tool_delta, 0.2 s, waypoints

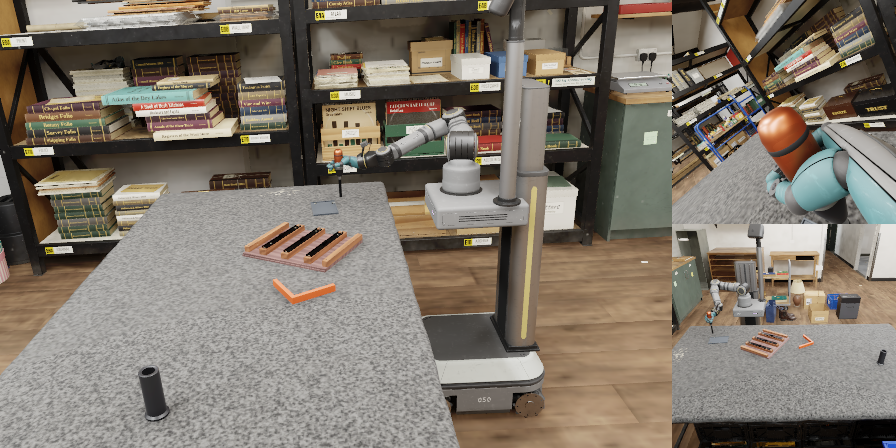R -59 589 2132, -88 22 -42, -43 3 90, 0, tips 13 33 102, 17 39 104, 4 34 101. Base. Camera 743, -2 36 93, 100 6 0

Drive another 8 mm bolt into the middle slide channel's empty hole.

R499500505499500501500t506518493i498479486m500498499 B501501500
